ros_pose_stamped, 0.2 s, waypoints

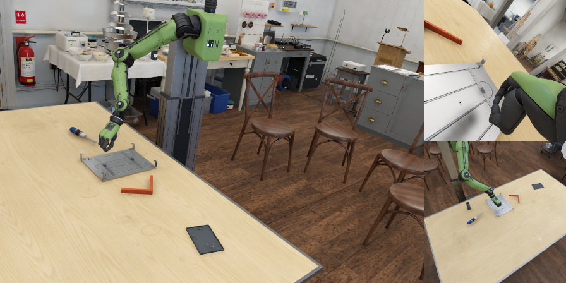R 247 -591 817, -5 -11 -99, 60 -80 6, 0, tips 18 39 106, 20 51 108, 7 44 65, -10 42 57. Base. Camera 1823 -1136 1657, -74 54 -40, 53 84 15
pose: {position: {x: 0.2473, y: -0.5907, z: 0.8170}, orientation: {x: 0.947, y: 0.315, z: -0.042, w: 0.044}}
gripper: {position: 0.0000}
thumb: {thumb_x: 0.0179, thumb_y: 0.0385, thumb_z: 0.1059}
index: {index_x: 0.0197, index_y: 0.0511, index_z: 0.1077}
middle: {middle_x: 0.0067, middle_y: 0.0441, middle_z: 0.0648}
ring: {ring_x: -0.0100, ring_y: 0.0423, ring_z: 0.0573}
base: {forward: 0.0000, left: 0.0000, turn_left: 0.000}

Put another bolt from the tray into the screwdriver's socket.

pose: {position: {x: 0.2117, y: -0.6064, z: 0.8173}, orientation: {x: 0.956, y: 0.287, z: -0.043, w: 0.037}}
thumb: {thumb_x: 0.0185, thumb_y: 0.0417, thumb_z: 0.1042}
index: {index_x: 0.0202, index_y: 0.0484, index_z: 0.1059}
middle: {middle_x: 0.0067, middle_y: 0.0441, middle_z: 0.0652}
ring: {ring_x: -0.0100, ring_y: 0.0415, ring_z: 0.0581}
base: {forward: 0.0009, left: 0.0000, turn_left: -0.084}
